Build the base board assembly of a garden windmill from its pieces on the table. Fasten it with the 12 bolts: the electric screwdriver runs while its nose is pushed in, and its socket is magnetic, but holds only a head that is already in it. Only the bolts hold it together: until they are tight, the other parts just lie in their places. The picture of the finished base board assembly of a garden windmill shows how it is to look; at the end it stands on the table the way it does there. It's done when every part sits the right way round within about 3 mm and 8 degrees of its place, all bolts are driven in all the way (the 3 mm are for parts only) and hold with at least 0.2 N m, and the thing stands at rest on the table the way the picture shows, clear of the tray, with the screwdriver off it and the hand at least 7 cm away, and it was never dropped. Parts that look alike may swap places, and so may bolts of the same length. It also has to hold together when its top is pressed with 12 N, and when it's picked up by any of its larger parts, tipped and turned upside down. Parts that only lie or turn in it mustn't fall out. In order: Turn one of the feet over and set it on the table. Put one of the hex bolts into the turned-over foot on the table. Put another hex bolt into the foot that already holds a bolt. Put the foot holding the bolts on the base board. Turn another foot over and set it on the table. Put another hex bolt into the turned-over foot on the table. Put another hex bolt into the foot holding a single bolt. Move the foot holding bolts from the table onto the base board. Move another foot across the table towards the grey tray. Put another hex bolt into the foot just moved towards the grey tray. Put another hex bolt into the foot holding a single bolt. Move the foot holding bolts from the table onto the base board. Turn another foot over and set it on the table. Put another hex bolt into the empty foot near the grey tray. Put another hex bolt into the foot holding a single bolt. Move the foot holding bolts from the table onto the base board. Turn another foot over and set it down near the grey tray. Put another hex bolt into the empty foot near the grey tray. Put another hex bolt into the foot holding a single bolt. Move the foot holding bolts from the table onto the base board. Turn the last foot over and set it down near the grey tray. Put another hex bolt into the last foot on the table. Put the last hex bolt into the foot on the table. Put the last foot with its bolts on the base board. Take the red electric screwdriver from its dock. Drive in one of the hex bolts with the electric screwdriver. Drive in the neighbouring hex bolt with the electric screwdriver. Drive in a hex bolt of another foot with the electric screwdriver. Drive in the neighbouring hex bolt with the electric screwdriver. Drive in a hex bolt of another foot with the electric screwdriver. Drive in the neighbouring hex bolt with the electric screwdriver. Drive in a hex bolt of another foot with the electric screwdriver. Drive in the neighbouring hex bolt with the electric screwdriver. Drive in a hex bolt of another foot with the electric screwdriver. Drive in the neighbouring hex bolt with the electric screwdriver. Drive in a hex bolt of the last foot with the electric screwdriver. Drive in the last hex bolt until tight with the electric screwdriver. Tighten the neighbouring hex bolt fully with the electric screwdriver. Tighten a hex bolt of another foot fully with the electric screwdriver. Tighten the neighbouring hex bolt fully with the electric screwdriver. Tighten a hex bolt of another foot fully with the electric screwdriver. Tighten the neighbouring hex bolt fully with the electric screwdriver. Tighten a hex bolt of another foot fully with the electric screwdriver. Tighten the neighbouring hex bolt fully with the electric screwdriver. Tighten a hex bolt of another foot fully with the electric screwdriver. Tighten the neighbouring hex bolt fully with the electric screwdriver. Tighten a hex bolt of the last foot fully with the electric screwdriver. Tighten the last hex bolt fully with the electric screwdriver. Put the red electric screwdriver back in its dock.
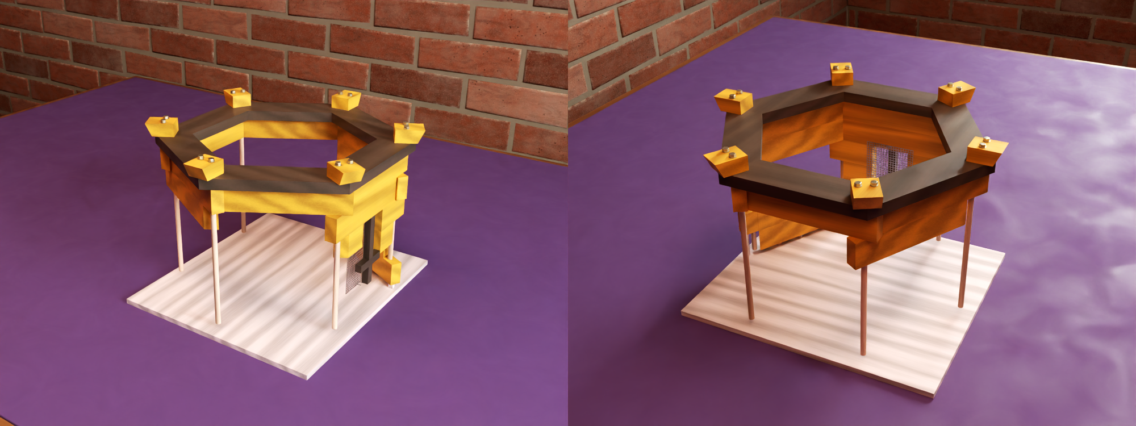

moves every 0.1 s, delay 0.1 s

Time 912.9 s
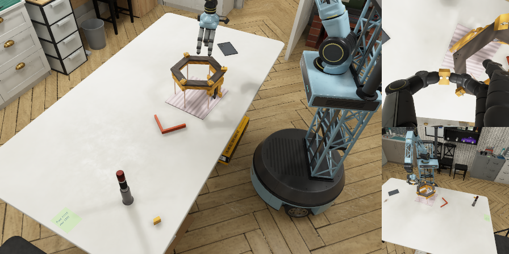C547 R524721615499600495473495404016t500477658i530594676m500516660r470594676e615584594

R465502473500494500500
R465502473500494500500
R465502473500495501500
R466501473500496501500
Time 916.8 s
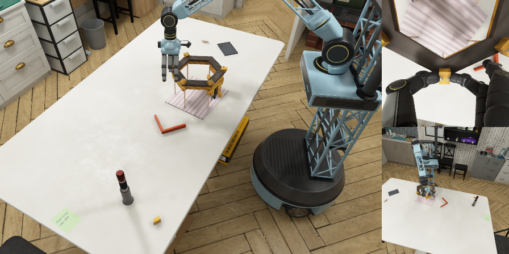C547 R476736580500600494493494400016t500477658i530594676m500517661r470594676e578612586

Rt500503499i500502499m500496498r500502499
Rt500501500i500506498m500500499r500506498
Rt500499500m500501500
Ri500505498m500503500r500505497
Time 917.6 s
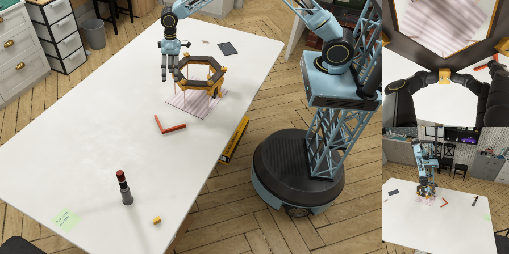C547 R476736580500600494493494400026t500474658i530609669m500523661r470609668e578612586

Rt500495501i500513491r500514490
Rt500498500i500509493r500509493
Ri500506495m500501500r500505496
Rr500503497
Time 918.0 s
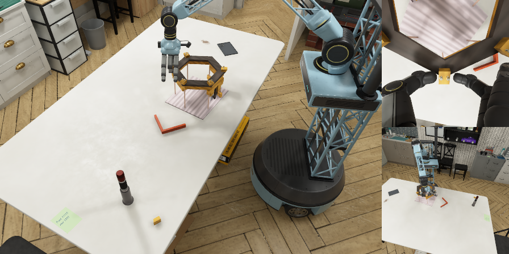C547 R476736580500600494493494400035t500470658i530622659m500527660r470622659e578612586

Rt500501500
Ri500505496
Rr500505496
Ri500503497r500505496
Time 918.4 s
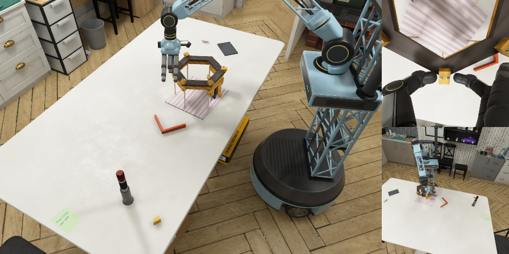C547 R476736580500600494493494400034t500470657i530623659m500527660r470620661e578612586

hold
hold
hold
hold
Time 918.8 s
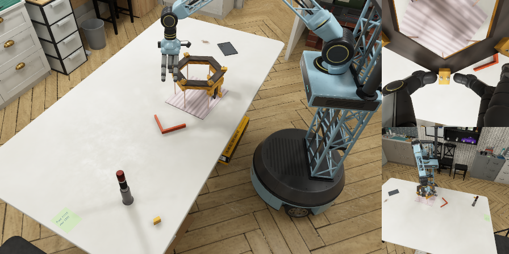C547 R476736580500600494493494400034t500470657i530625657m500527660r470625657e578612586

hold
hold
hold
hold
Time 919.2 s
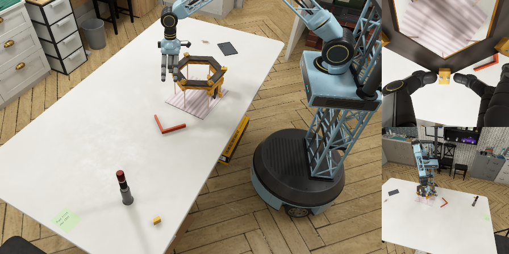C547 R476736580500600494493494400034t500470657i530625657m500527660r470625657e578612586

hold
hold
hold
hold
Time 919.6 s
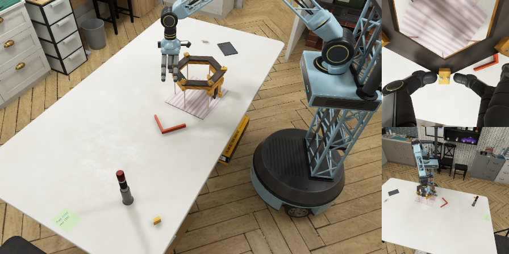C547 R476736580500600494493494400034t500470657i530625657m500527660r470625657e578612586

hold
hold
hold
hold
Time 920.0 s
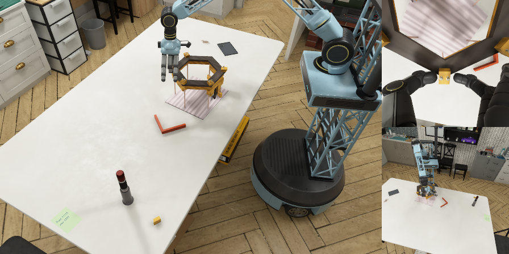C547 R476736580500600494493494400034t500470657i530625657m500527660r470625657e578612586

hold
hold
hold
hold
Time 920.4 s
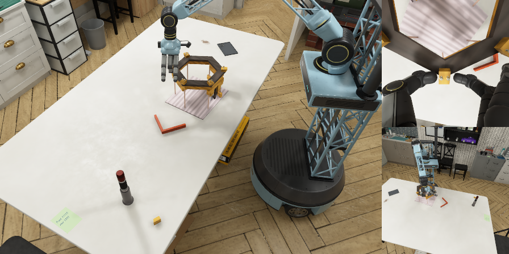C547 R476736580500600494493494400034t500470657i530625657m500527660r470625657e578612586

hold
hold
hold
hold
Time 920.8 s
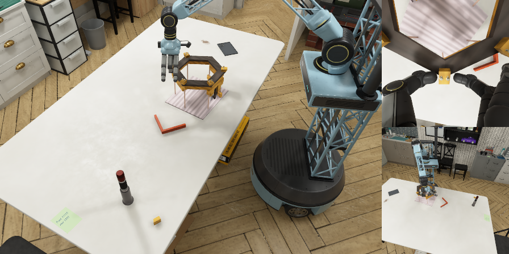C547 R476736580500600494493494400034t500470657i530625657m500527660r470625657e578612586

hold
hold
hold
hold
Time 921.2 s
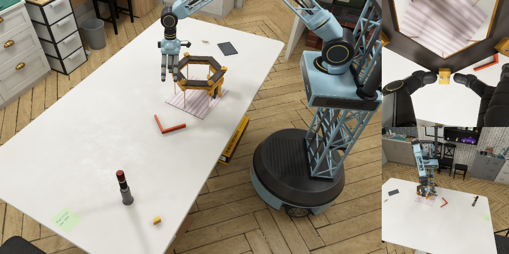C547 R476736580500600494493494400034t500470657i530625657m500527660r470625657e578612586

hold
R501498500
R502493500
R505486499500502500500
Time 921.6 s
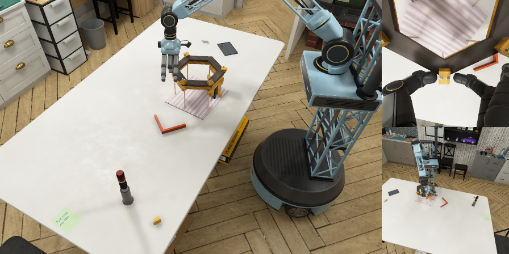C547 R476735580500600494493494400034t500470657i530625657m500527660r470625657e578612586

R514480498500506500500
R524476498500511500500
R535475497500519500500
R541476496500526499500
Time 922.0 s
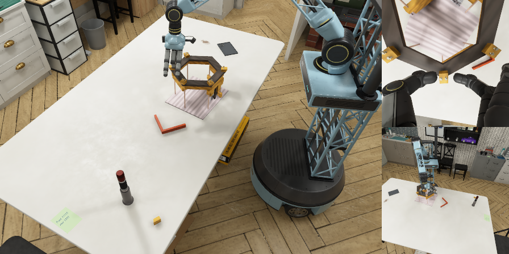C547 R483727579499600494482494402034t500470657i530625657m500527660r470625657e584605584

R543479494500530499500
R541481494500531499500
R539484496500532499500
R537485496500532499500
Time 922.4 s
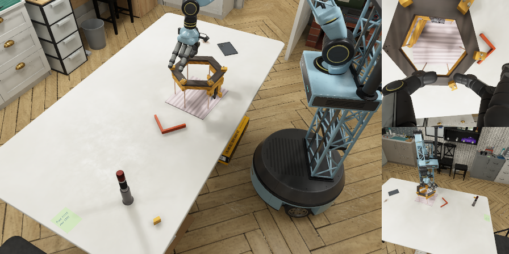C547 R501718576497600495441494419034t500470657i530625657m500527660r470625657e599589577

R537485496500531499500
R537484496500531499500
R539483496500531499500
R540483495501531499500
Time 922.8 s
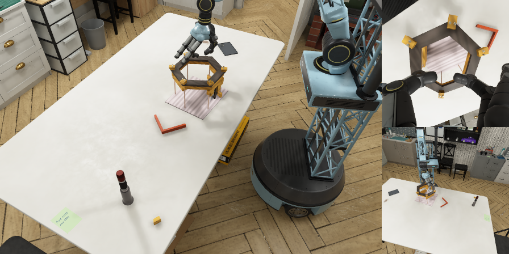C547 R516712575495600497411494455034t500470657i530625657m500527660r470625657e613579569

R542482495501531499500
R543482495500529499500
R540483496500524499500
R534486496500518499500
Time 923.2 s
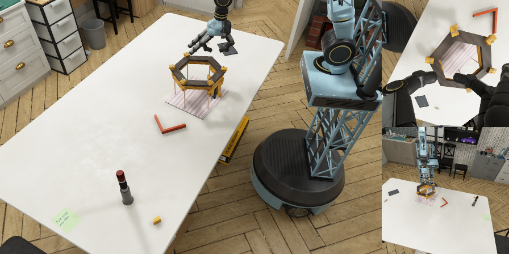C547 R534705572494600500400494497034t500470657i530625657m500527660r470625657e630571562

R524490497500512499500
R515494498500507499500
R507497500
hold
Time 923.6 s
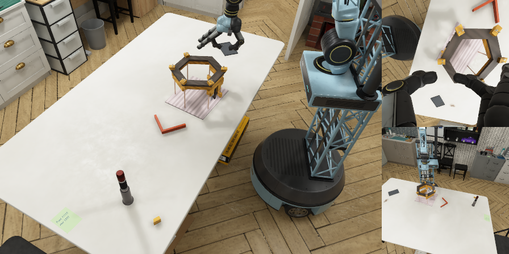C547 R543701571494600501401494513034t500470657i530625657m500527660r470625657e642567559

hold
hold
hold
R500500499 B500500503
R499500496 B500500508
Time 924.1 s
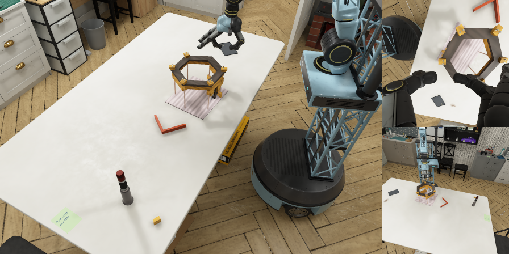C547 R543701571495600501401495513034t500470657i530625657m500527660r470625657e642567559

R499500491500498500500 B500500516
R499500486500497500500 B500500524
R499500483500497500500 B500500531
R499500483500497500500 B500500538
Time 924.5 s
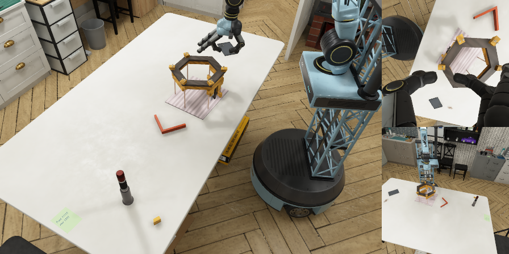C547 R542701562495600500400495506034t500470657i530625657m500527660r470625657e642567556

R500500484500497500500 B500500544
R501500484500497500500 B500500550
R502500484500497500500 B500500556
R502500485500497500500 B500500562
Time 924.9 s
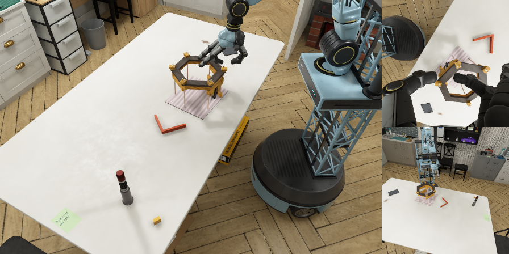C547 R543701537495600499401495490034t500470657i530625657m500527660r470625657e642567549

R503499487500497500500 B500500567
R503499488500497500500 B500500571
R503500490 B500500574
R503500491500498500500 B500500577
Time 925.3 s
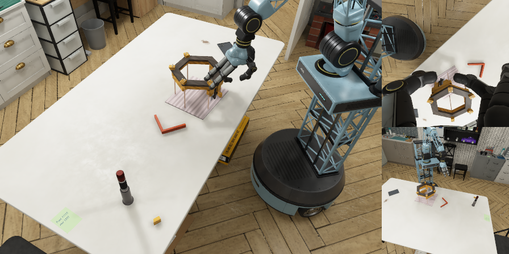C547 R550701504495600498406495467034t500470657i530625657m500527660r470625657e643567540

R503500493 B501500579
R504500494500498500500 B501500581
R503500496 B500500582
R503500497 B500500583
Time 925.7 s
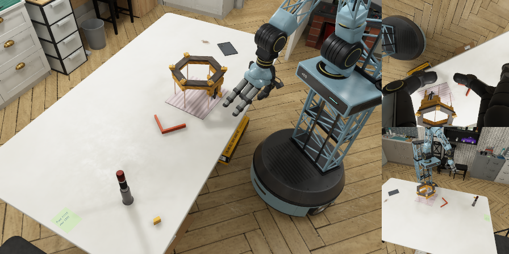C547 R566701471496600497417495444034t500470657i530625657m500527660r470625657e647567529

B500500582
B500500581
R499500501 B500500579
R498499502 B500500577
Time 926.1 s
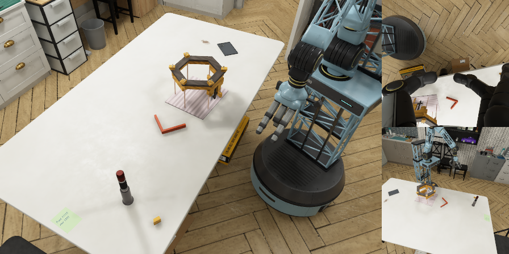C547 R593701441497600497436495424034t500470657i530625657m500527660r470625657e656567518

R496500503499501500500 B500500573
R494500504 B500500569
R493500505500502500500 B500500565
R492500505500502500500 B500500561
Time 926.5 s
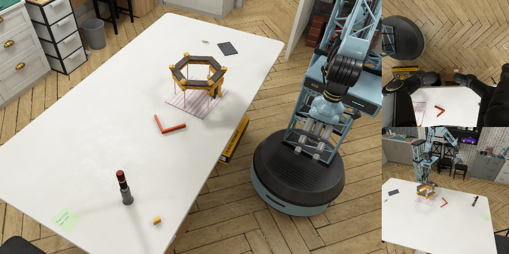C547 R614701427497600495450495414034t500470657i530625657m500527660r470625657e661567514

R491500505500502500500 B501500555
R489499505500502500500 B501500549
R487500505500503500500 B500500543
R487500506500503500500 B500500537
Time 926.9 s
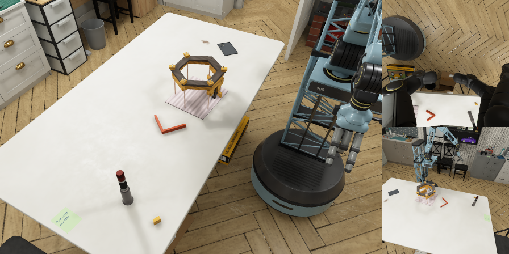C547 R631701418498600495462495408034t500470657i530625657m500527660r470625657e667567511

R486500506500503500500 B500500530
R484500505500503500500 B500500522
R483500506500503500500 B500500514
R483499507500504500500 B500500507
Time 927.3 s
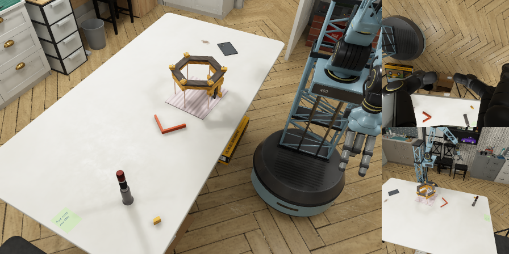C547 R638701415498600495466495406034t500470657i530625657m500527660r470625657e670567510

R484500506500504500500 B505500502
R487500505 B516500500
R491501502500501500500 B531500500
R495501499 B544500501
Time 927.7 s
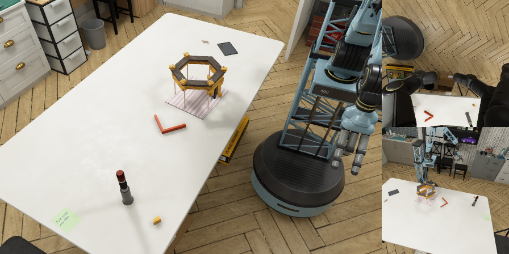C547 R632701415498600495463494407034t500470657i530625657m500527660r470625657e668567508

B554500501
B559500502
B561500502
B559500501
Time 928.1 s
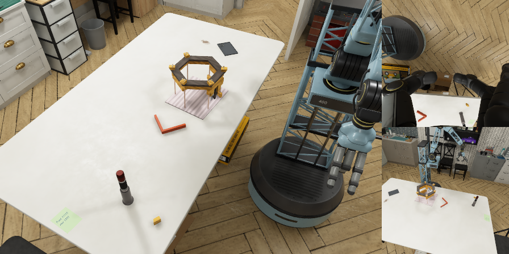C547 R623701396498600495463495407034t500470657i530625657m500527660r470625657e660567488

B553500501
R499500501 B543500501
R500499502 B530500500
R500499502500501500500 B515500500
